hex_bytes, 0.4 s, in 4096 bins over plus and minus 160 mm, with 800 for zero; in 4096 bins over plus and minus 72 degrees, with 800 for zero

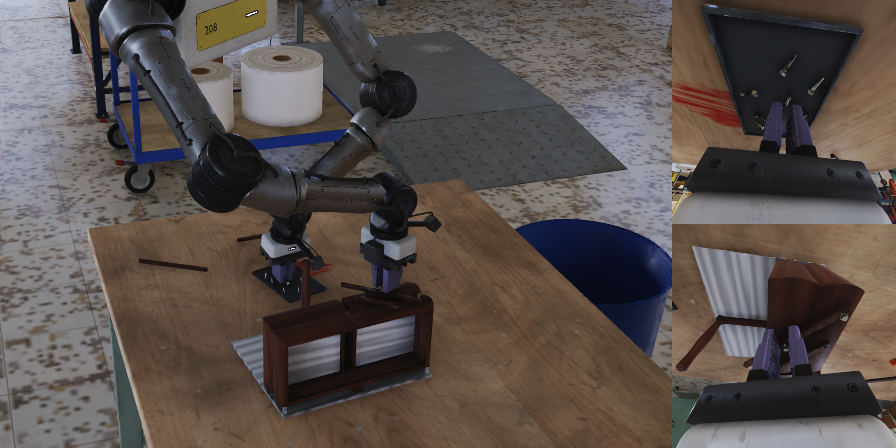R 116 991 1670, 0 100 0, 69 0 -72, 15. L -90 1154 1970, -9 98 15, -85 0 -53, 9. Base. Camera 1174, 1 46 89, 100 -2 0

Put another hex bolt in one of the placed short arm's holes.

7F580073280180170BD7081280182A7FD7FC800E57800800800
